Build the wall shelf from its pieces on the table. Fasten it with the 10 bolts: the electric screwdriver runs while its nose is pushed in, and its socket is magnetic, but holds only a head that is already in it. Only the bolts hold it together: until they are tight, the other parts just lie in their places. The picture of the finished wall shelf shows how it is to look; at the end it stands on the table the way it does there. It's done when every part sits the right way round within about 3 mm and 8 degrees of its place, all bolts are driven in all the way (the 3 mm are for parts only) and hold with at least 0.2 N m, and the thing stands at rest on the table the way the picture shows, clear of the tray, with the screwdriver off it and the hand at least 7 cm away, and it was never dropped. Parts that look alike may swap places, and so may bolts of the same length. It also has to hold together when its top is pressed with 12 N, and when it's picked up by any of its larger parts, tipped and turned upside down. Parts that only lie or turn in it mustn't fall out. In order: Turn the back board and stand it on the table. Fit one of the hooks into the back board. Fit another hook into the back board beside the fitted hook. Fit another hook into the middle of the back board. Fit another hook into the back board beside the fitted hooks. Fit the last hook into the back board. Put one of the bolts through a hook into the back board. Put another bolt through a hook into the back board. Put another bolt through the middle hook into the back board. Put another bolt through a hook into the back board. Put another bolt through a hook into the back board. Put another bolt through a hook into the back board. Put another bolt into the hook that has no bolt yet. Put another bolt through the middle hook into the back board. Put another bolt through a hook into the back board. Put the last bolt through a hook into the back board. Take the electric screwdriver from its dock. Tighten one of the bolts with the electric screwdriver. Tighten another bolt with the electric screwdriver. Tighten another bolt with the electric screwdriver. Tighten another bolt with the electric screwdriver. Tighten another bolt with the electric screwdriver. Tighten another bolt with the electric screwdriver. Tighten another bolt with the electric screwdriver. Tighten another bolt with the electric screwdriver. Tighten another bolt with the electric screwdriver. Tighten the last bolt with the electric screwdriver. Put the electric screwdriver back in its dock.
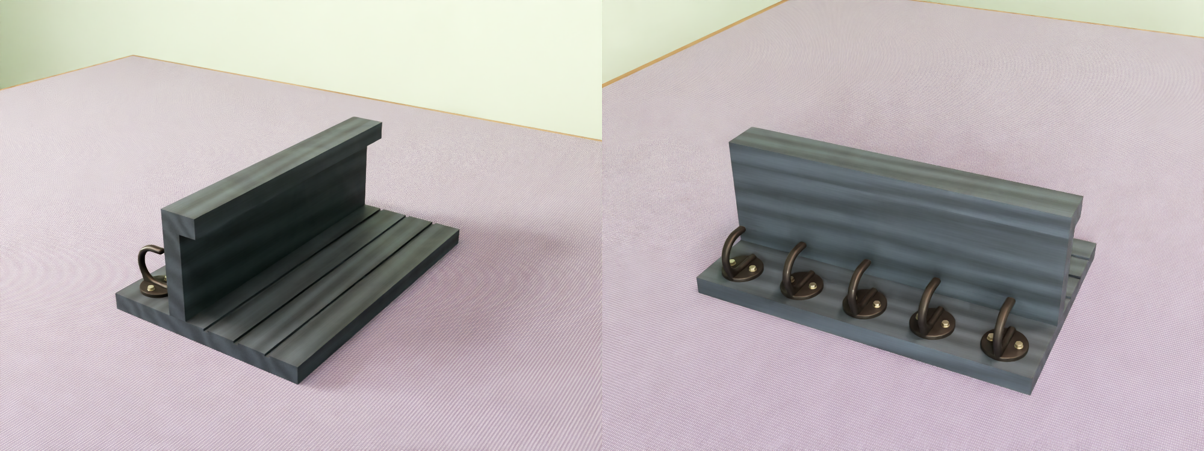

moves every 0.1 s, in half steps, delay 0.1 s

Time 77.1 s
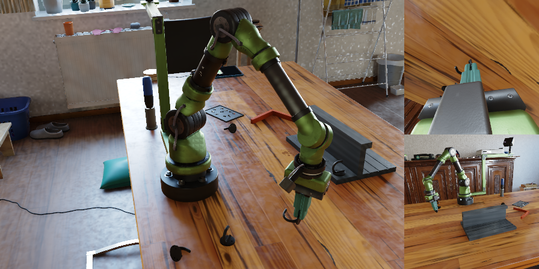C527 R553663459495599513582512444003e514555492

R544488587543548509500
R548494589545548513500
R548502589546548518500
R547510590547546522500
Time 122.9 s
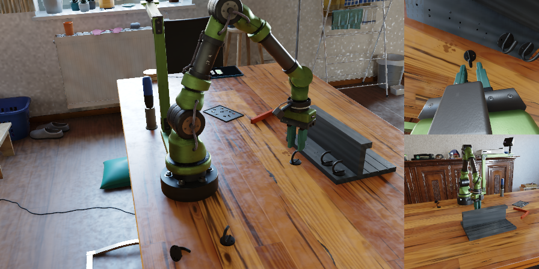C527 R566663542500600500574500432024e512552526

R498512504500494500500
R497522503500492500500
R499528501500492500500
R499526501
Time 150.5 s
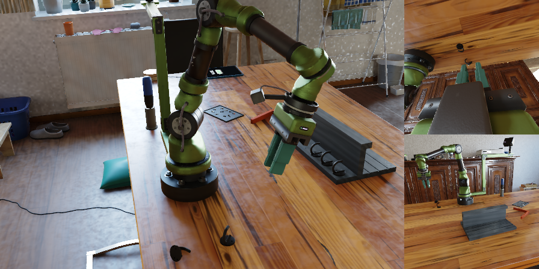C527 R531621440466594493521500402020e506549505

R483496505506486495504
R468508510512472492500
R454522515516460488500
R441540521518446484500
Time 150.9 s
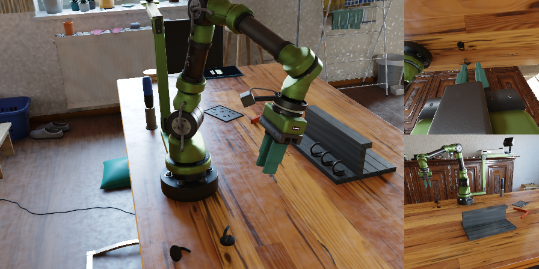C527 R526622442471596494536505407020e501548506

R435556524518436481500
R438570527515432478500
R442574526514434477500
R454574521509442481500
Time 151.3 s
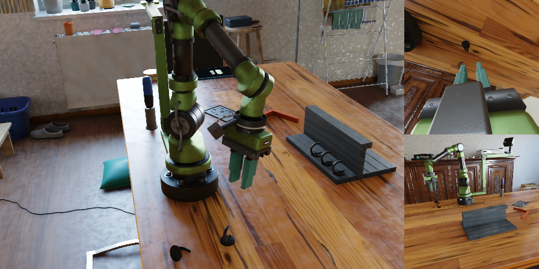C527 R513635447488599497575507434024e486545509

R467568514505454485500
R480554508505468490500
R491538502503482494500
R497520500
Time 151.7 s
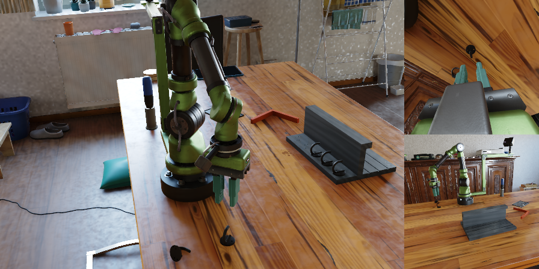C527 R507648450499600500591501460024e484545509

hold
hold
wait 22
R500502500
R499508501
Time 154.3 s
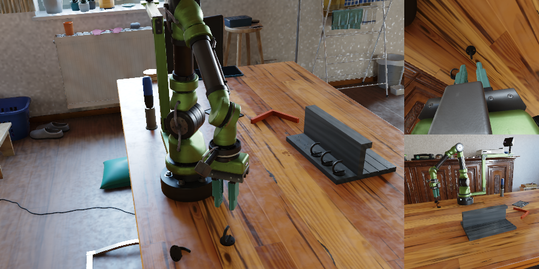C527 R507650450500600500592500461024e486546508

R499518501
R500532500500502500500
R501544499500504500500
R501550499500506500500
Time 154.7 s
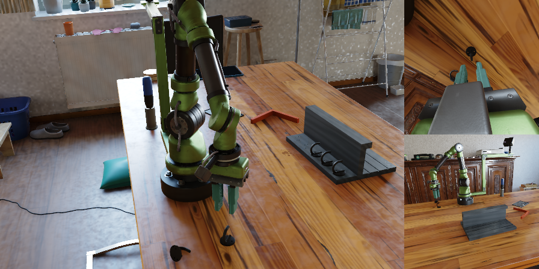C527 R507653450500600500592500460024e489546506

R500552500500506500500e558514474
R497550500499504501500
R497544500
R497534500e517510474
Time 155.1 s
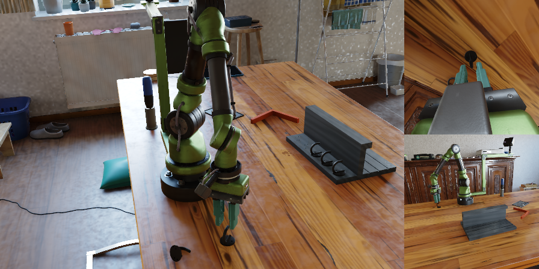C527 R507664450499600500590501457024e501549501

R500522500499502499500
R501510499
R500504500500500500500
hold
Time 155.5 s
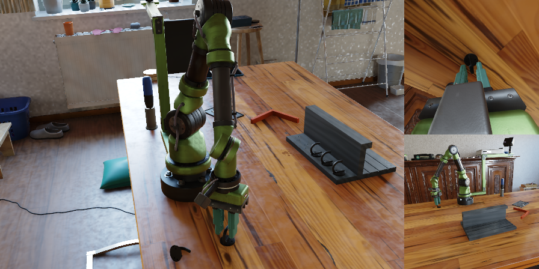C527 R507670450500600500590500456024e504550497

R500500500500500500476
hold
hold
hold
hold
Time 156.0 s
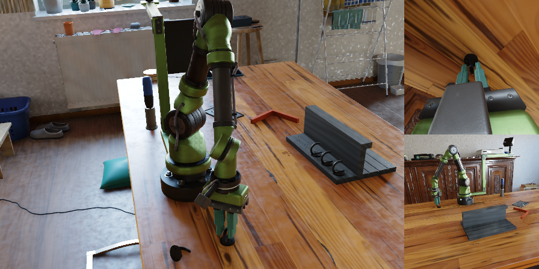C527 R507670450500600500590500456011e504550497

hold
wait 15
R500498500
R500492500
R501482501
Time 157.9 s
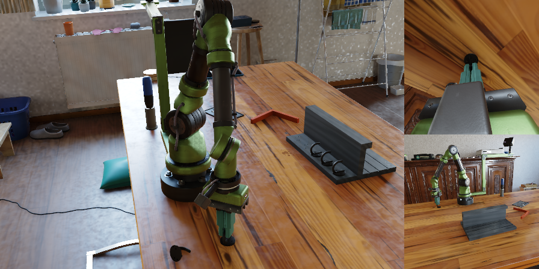C527 R507670450500600500590500456006e504550497

R508468506500504500500
R518456514500508500500
R537452526500512500500
R555456536500516500500
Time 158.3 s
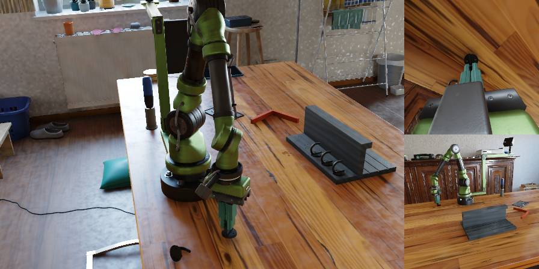C527 R508663451500600500588500453006e499548502

R573466547501518501500
R581476556503518500500
R583486567501516499500
R580490573500516497500
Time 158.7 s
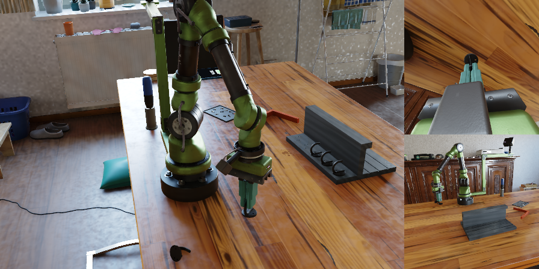C527 R523656461498600500582501443006e492546508

R574492578500514500500
R569492581501514499500
R564496585501514499500
R560498586501514499500
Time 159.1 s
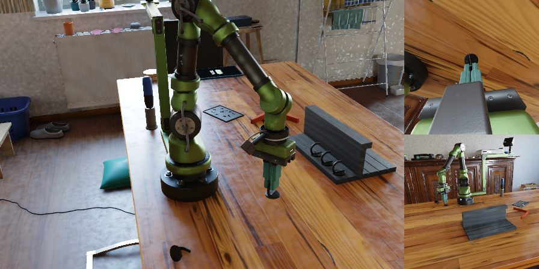C527 R539654477499600499576500435006e491546511

R557500589501514499500
R554498592501514499500
R551498594501514501500
R547498596501514501500
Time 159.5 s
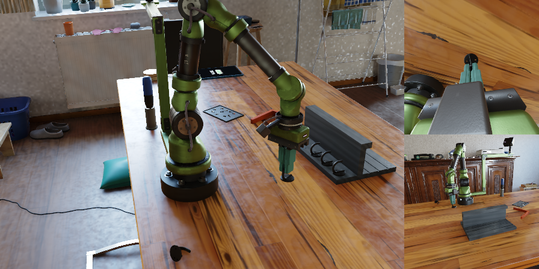C527 R551654496499600499569500427006e495546514

R541502595501514499500
R535502598501514499500
R534500599501516499500
R532498601501518499500
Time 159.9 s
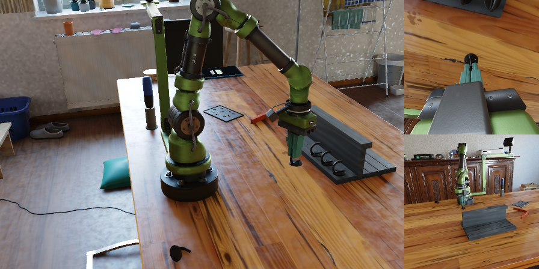C527 R560654516499600499561500421006e500547518

R531498602500518500500
R529502603500520500500
R531506602501520499500
R534512599503522500500
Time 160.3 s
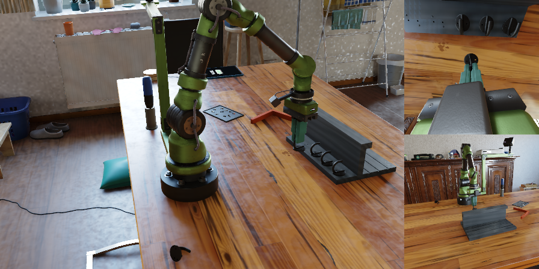C527 R567654538499600499549500413006e506550526

R537518594503522500500
R536526581501520499500
R533532557500516500500
R527536535500512500500
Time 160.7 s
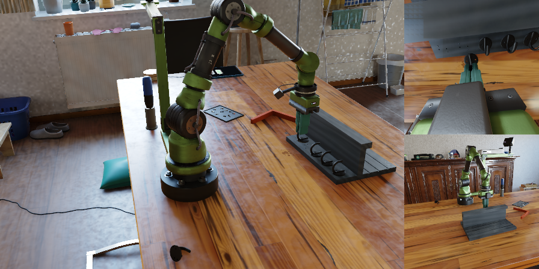C527 R574657558499600500535500406006e515555536

R516532515
R507522505
R503510500
hold
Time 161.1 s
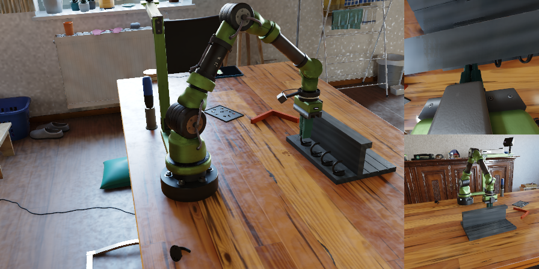C527 R578664562498600500530500405006e521560540

hold
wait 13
R501502499
R501504499
R500506500
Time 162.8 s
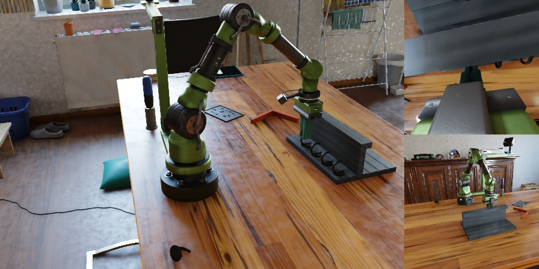C527 R578665562499600500530500405006e521560540

hold
R500504500
hold
R500502500
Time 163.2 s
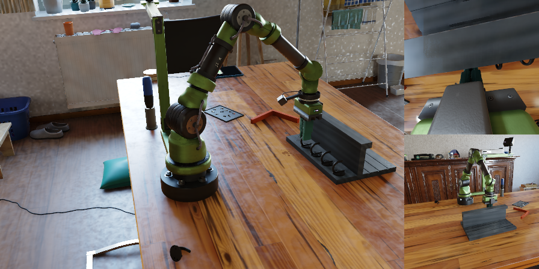C527 R578665562499600500530500405006e521560541

R499502501
R499504501
R500506500
R500508500
R500510500
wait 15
R500506500
R499502501500500500514
hold
hold
hold
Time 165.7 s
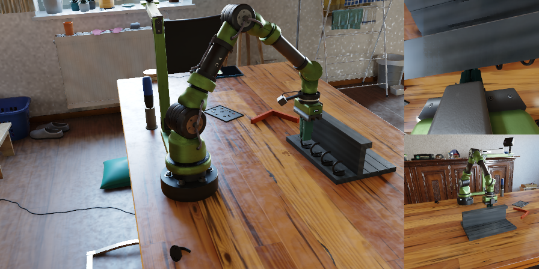C527 R578666562499600499530500405006e521560541

R500502500
hold
hold
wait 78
R500496500
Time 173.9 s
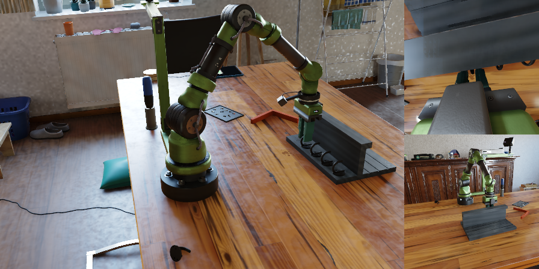C527 R578666562499600500530500405020e522561541

R500490500
R500478497500502500500
R498466491500504500500
R491456478500508500505
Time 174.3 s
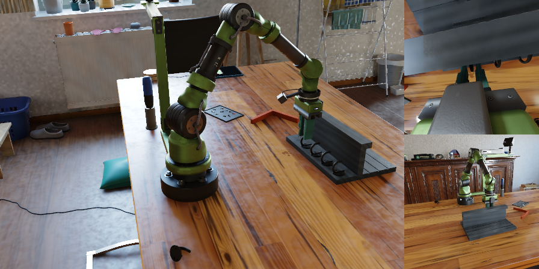C527 R578663562499600500529500404020e520560540

R482452460499516501500
R476454438497522503500
R470462419497528503497
R466470406497530503500
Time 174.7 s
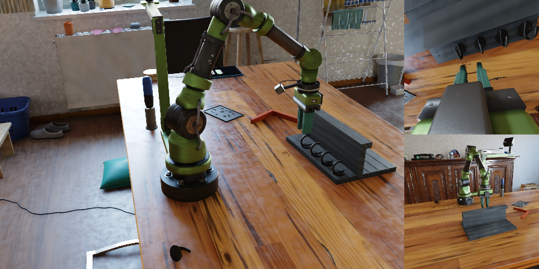C527 R574653552498600499517499401025e514554534

R465478399497530503500
R466482398497528503500
R469484395496526501500
R469488395496524501500
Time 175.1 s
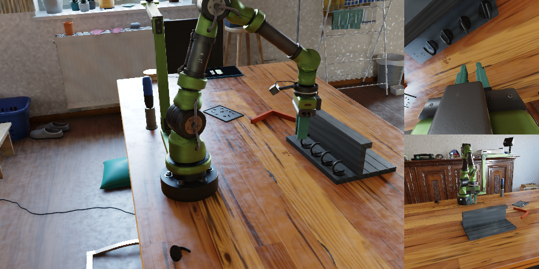C527 R567648531496600498495498400022e505549525

R466492395497524503500
R464494395497522503500
R462494399496520501500
R460494403496518501500
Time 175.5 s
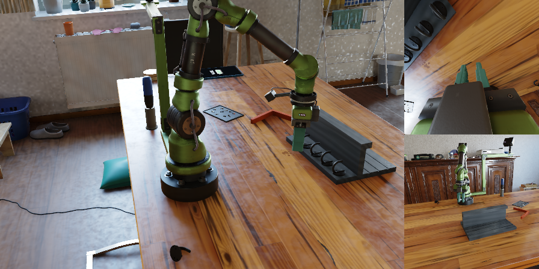C527 R559646508495600497479496402022e498547518

R456492405497516503500
R452492406497516503500
R448492407497516500500
R442492410497516500500
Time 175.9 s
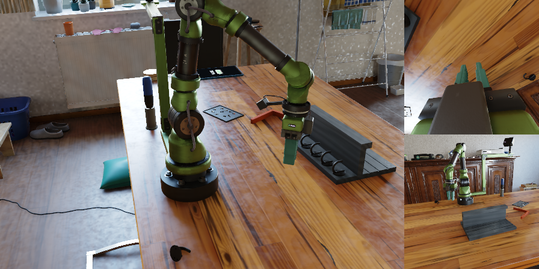C527 R549645488493600496467494406022e492546514

R436492415496516501500
R431494419496516501500
R423494422497514503500
R418494426497514503500
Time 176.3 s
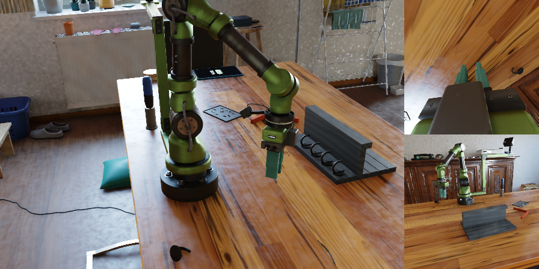C527 R535643470493600495456492411022e485545511

R415494431497516500500
R414496435497518500500e461502493
R411498441496518501500
R408500446496518501500
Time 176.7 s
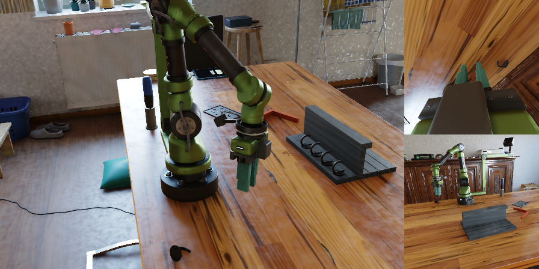C527 R517642456492600494445491417022e478546509

R403502453496520501500
R401504457496522501500
R401508460494524503500
R407516466496526501500
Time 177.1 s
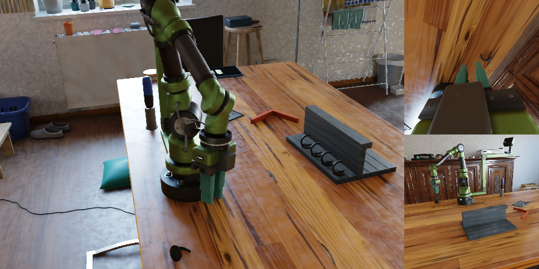C527 R496643446491599493433489426022e471546510

R421526472496522501500
R440530479496518501500
R462530488497512503500e603498485
R480522493499506501500
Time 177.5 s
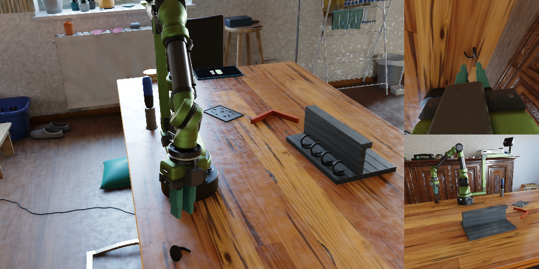C527 R481648441490599492423487438022e479546508

R492512497
hold
hold
hold
hold
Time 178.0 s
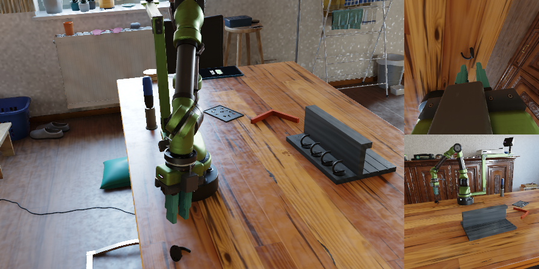C527 R479651441489599492422487439022e490546506

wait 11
R501504499
R500510497
R499520496499498501500
R497532494499494501500
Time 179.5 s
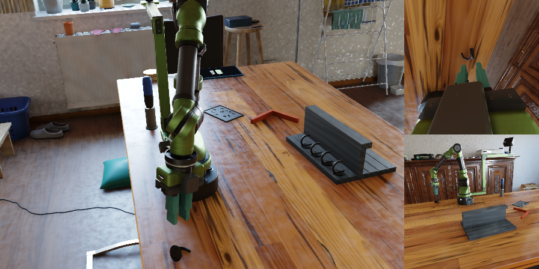C527 R479652440489599492422487439022e492546505

R496544493500492500500
R495552491500492500500
R495554494500494500500
R495550494500496500500
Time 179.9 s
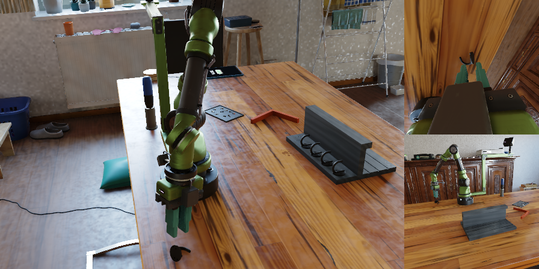C527 R479660439489599491425486435022e501549497

R496542496500496500500
R497530497e513514472
R499518499
hold
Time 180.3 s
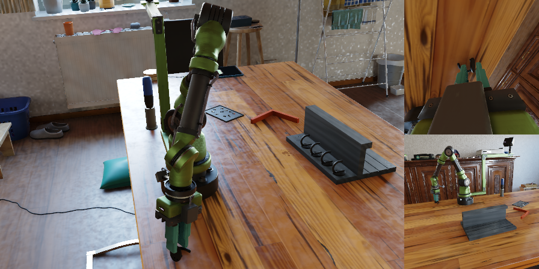C527 R478670438490599491427486433022e504553488

hold
R500500500500500500478
hold
hold
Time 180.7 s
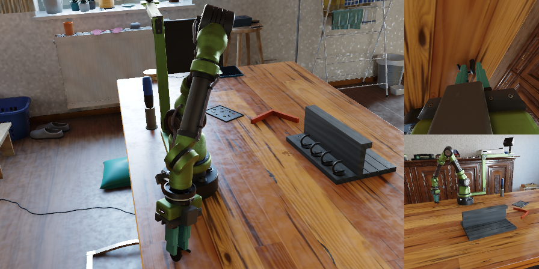C527 R478671438490599491427486433022e505554487

hold
hold
hold
hold
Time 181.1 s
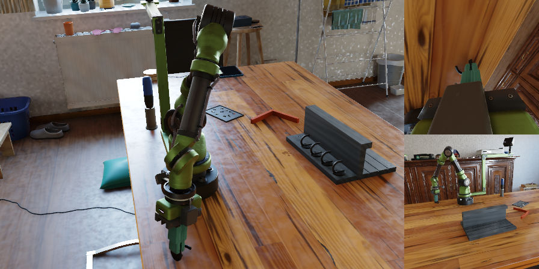C527 R478670438489599491427486433003e505553488

hold
hold
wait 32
R501500501
R501496501
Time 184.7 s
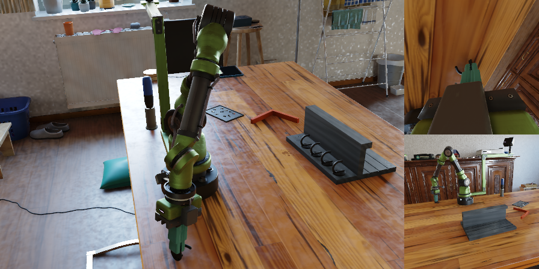C527 R478670438489599491427486433003e505553488

R503488503
R511472503504498499500
R525462507510494499500
R548460513517490498500
